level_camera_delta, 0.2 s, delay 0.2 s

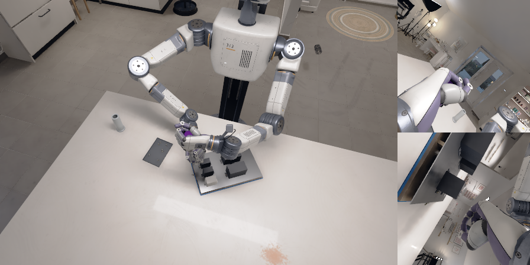R -18 907 448, -42 21 -88, 90 0 -43, 0, tips 18 41 106, 19 53 107, 6 45 63, -10 43 56, -22 42 51. L -70 691 503, -68 -3 73, 72 18 67, 0, tips 38 -65 101, 20 -36 72, 5 -35 72, -9 -31 71, -24 -34 71. Base. Camera 1784, 2 83 56, 100 -2 0

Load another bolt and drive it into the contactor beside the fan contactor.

R497500502500504500500t500505498i501494497m500500500r500500500l501500501 L500500500500500500500t496497500i501494479m500494478r499489476l501494474 B500500500
